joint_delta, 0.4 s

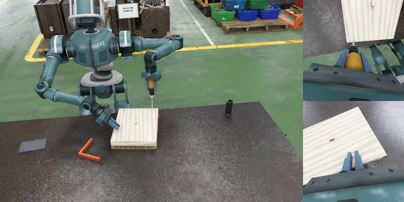R joints 64 12 -85 80 -109 40 -9, 496 136 82, 20 68 -70, 96 -28 0, 10. L joints 73 90 -69 132 -87 92 17, 309 352 205, 2 -2 -100, -42 -91 1, 36. Torso joints 379. Base. Camera 1708 289 1035, -84 4 -55, 7 100 -4

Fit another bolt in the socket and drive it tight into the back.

R500500500500500500500501 L501501501499500499499464
